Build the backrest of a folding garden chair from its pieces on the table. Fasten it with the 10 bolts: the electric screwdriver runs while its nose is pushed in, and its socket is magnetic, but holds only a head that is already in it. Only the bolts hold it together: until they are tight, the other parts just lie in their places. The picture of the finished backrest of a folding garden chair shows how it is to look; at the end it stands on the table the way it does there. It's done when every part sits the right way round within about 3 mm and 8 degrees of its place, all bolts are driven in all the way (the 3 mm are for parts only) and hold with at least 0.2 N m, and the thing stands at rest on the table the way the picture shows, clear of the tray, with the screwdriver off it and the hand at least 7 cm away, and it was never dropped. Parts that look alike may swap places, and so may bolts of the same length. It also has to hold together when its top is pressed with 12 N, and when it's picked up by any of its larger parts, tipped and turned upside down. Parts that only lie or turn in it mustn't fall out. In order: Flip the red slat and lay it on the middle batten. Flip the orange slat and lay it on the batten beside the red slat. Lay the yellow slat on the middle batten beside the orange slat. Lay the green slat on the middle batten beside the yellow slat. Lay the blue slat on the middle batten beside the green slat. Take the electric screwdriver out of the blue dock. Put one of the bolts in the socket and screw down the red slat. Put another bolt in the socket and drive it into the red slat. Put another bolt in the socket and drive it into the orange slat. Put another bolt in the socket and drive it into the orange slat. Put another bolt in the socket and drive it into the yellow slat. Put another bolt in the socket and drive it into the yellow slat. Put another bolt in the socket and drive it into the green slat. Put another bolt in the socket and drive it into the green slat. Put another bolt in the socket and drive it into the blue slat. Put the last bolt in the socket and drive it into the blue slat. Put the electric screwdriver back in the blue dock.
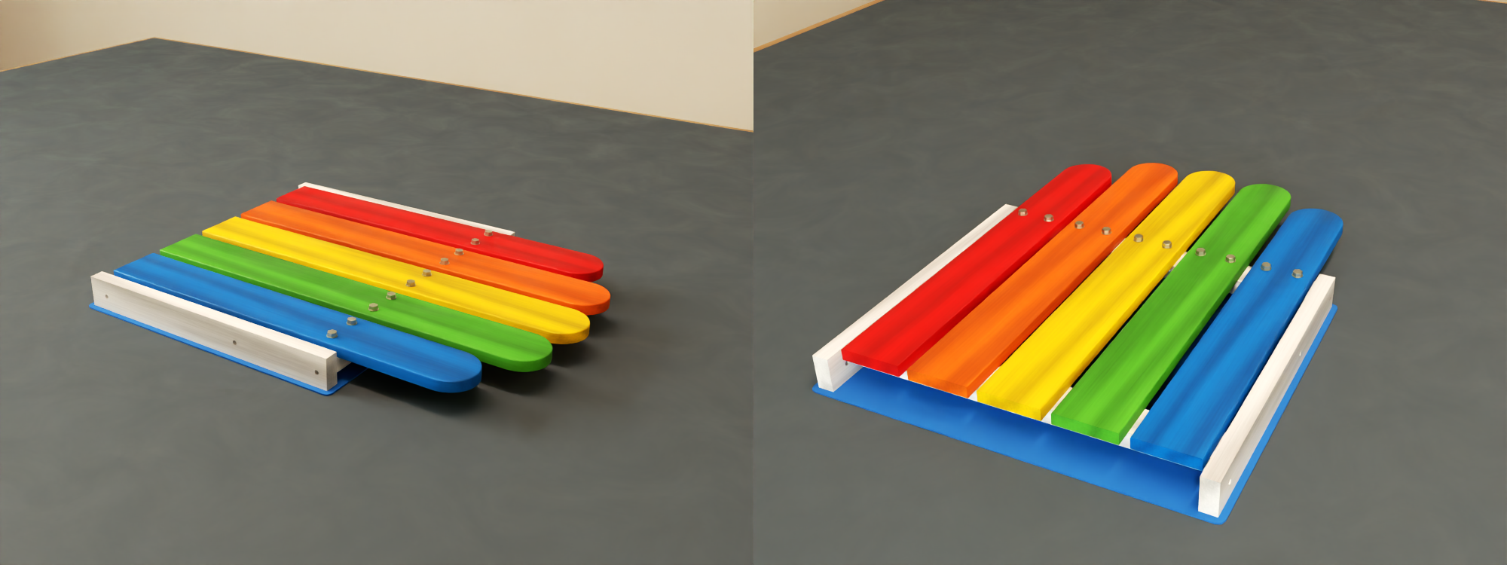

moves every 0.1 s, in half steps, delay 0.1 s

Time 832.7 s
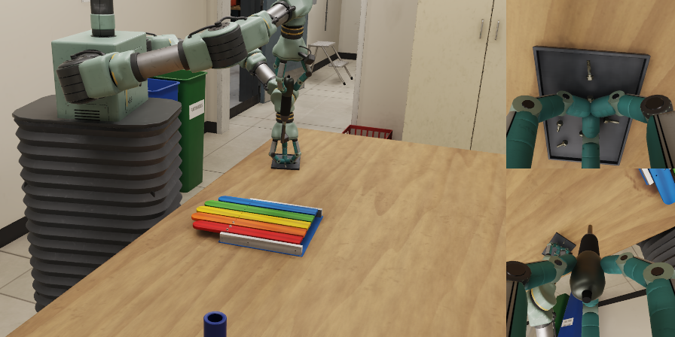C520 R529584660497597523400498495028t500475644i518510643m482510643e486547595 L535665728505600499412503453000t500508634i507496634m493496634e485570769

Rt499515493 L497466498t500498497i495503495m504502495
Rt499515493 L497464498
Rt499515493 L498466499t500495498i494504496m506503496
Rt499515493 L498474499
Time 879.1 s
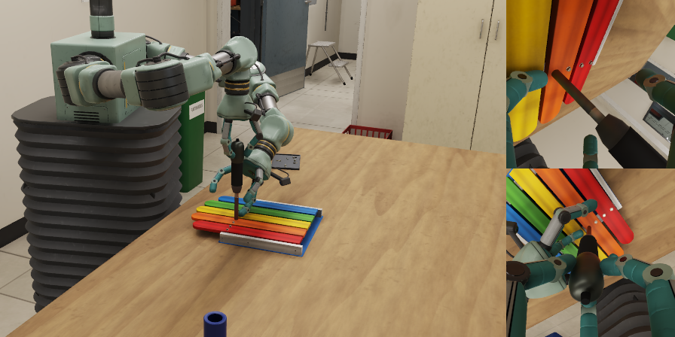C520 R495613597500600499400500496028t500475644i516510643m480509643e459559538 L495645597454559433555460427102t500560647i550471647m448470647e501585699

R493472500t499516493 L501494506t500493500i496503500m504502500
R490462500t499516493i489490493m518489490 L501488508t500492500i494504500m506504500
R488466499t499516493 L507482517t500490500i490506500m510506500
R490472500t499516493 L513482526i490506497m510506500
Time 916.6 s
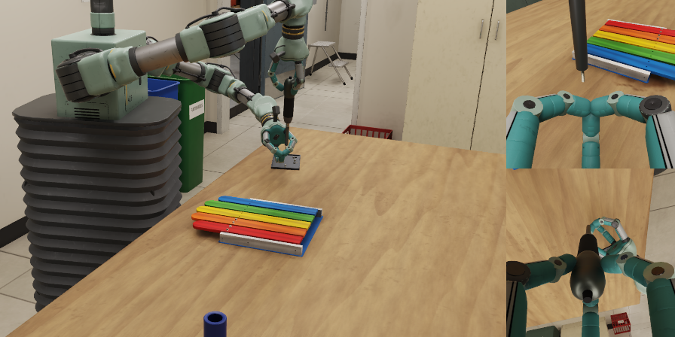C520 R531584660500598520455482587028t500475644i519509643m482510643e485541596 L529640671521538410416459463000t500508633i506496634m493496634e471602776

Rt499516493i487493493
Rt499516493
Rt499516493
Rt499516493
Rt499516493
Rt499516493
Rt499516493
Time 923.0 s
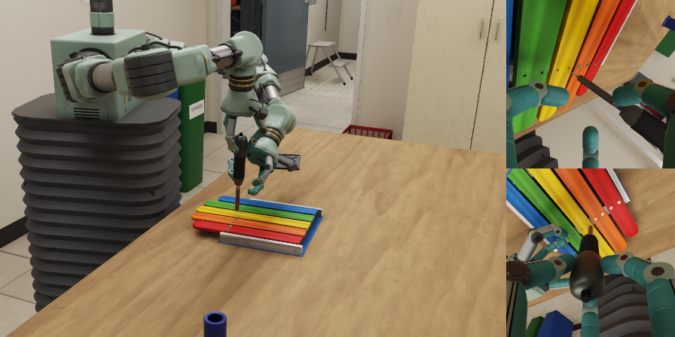C520 R497608597498599512400499491028t500475644i518510643m482510643e454553535 L502641611462559429562459433049t500533634i528484633m472484634e503581715

Rt499516493
Rt499516493
Rt499516493
Rt499516493
Rt499516493
Rt499516493
Rt499516493
Rt499516493
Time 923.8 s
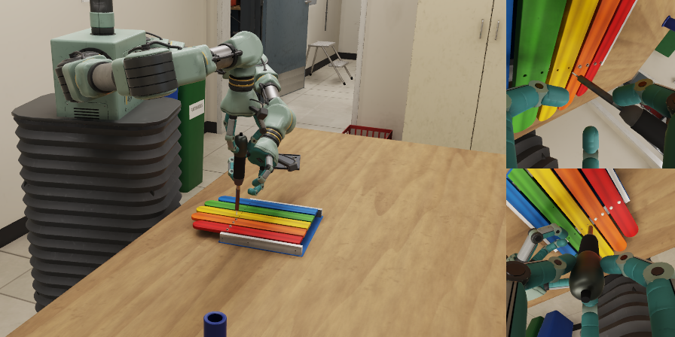C520 R497608597498599512400499491028t500475644i518510643m482510643e454553535 L502641611462559429562459433049t500533634i528484633m472484634e503581715

Rt499516493
Rt499516493
Rt499516493
Rt499516493m516488490
Rt499516493
Rt499516493
Rt499516493
Rt499516493i487492493
Rt499516493
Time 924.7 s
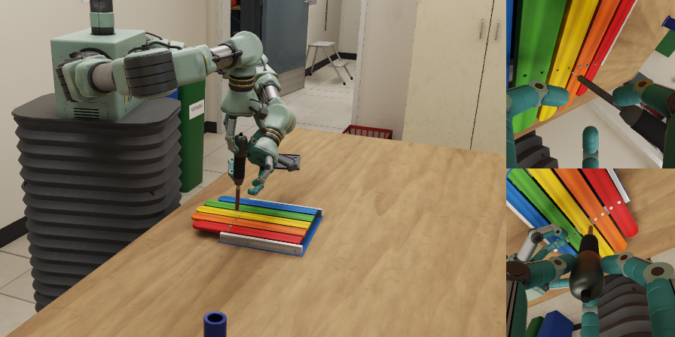C520 R497608597498599512400499491028t500475644i518509643m482510643e454553535 L502641611462559429562459433049t500533634i528484633m472484634e503581715

Rt499516493
Rt499516493
Rt499516493
Rt499516493
Rt499516493
Rt499516493
Rt499516493
Rt499516493
Rt499516493
Rt499516493
Rt499516493
Rt499516493
Rt499516493
Rt499516493
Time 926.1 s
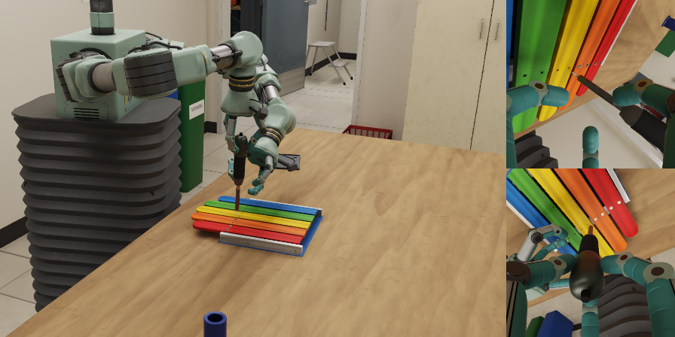C520 R497608597498599512400499491028t500475644i518509643m482510643e454553535 L502641611462559429562459433049t500533634i528484633m472484634e503581715

Rt499516493
Rt499516493
Rt499516493
Rt499516493
Rt499516493
Rt499516493
Rt499516493
Rt499516493
Rt499516493
Rt499516493
Rt499516493
Rt499516493
Rt499516493
Rt499516493
Rt499516493
Rt499516493
Rt499516493
Rt499516493i487491493
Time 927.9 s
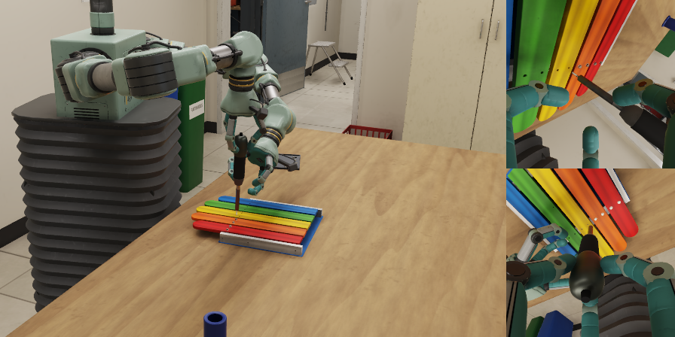C520 R497608597498599512400499491028t500475644i518509643m482510643e454553535 L502641611462559429562459433049t500533634i528484633m472484634e503581715

Rt499516493
Rt499516493
Rt499516493
Rt499516493
Rt499516493
Rt499516493
Rt499516493
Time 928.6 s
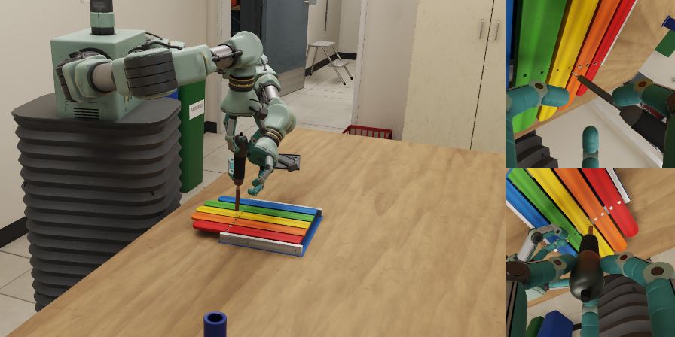C520 R497608597498599512400499491028t500474644i518509643m482510643e454553535 L502641611462559429562459433049t500533634i528484633m472484634e503581715

Rt499516493
Rt499516493
Rt499516493i486492493
Rt499516493m515488491
Rt499516493
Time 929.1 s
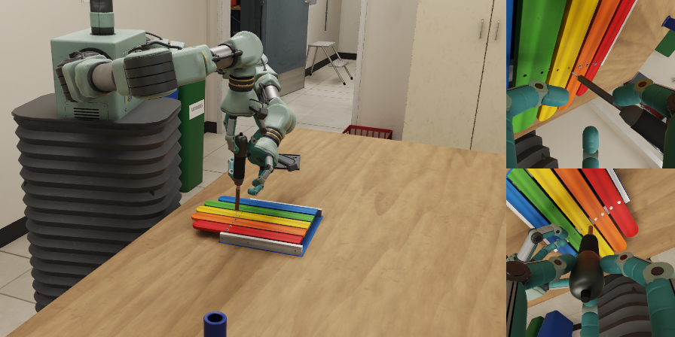C520 R497608597498599512400499491028t500474644i518509643m482510643e454553535 L502641611462559429562459433049t500533634i528484633m472484634e503581715

Rt499516493
R498496503501500498500t499516493m516488490
R497496505501500496500t499516493i487491493
R497498505502500494500t499516493
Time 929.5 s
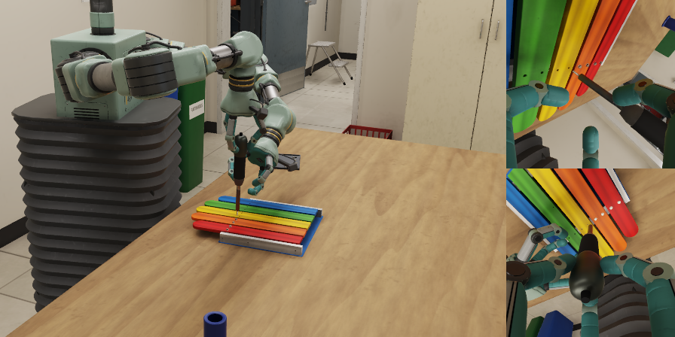C520 R497609597498599513400499491028t500475644i518510643m481510643e454553535 L502641611462559429562459433049t500533634i528484633m472484634e503581715

R497498505502500494500t499516493
Rt499516493
Rt499516493
R498494503t499516493
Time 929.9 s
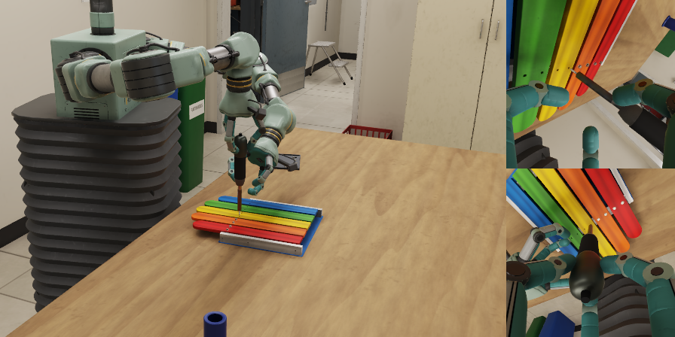C520 R497609597501599514400502491028t500475644i518509643m482510643e453554534 L502641611462559429562459433049t500533634i528484633m472484634e503581715

Rt499516493
Rt499516493m516489490
Rt499516493
Rt499516493
Rt499516493
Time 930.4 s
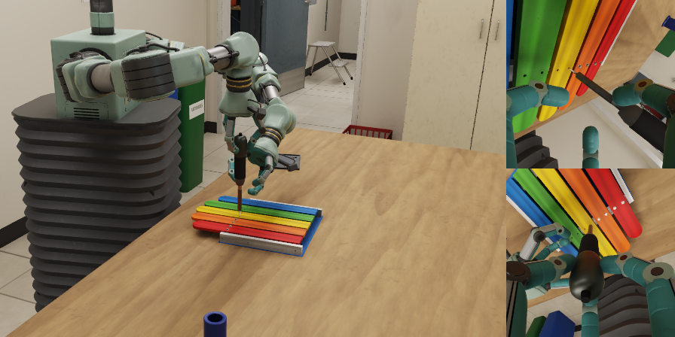C520 R497609597501599514400502491028t500475644i518509643m482510643e453554534 L502641611462559429562459433049t500533634i528484633m472484634e503581715

Rt499516493
Rt499516493
Rt499516493
Rt499516493
Rt499516493
Rt499516493
Rt499516493
Rt499516493
Rt499516493
Rt499516493
Rt499516493
Rt499516493
Rt499516493
Rt499516493
Rt499516493
Rt499516493
Rt499516493
Rt499516493
Rt499516493
Rt499516493
Rt499516493
Rt499516493
R498496503t499516493
R497498505t499516493
R497500505t499516493
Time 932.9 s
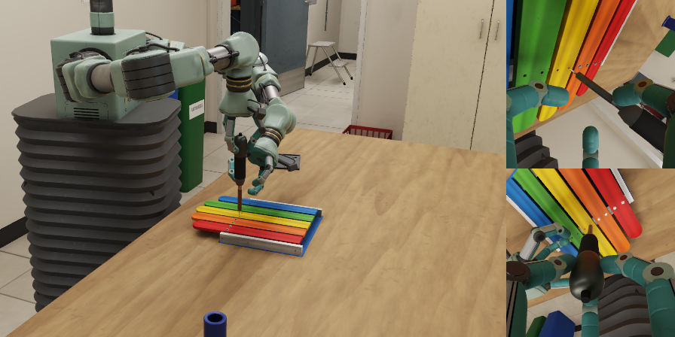C520 R497609597501599514400502491028t500475644i518509643m482510643e453554534 L502641611462559429562459433049t500533634i528484633m472484634e503581715

R497502505t499516493
R497500505t499516493
R497500505t499516493
Rt499516493
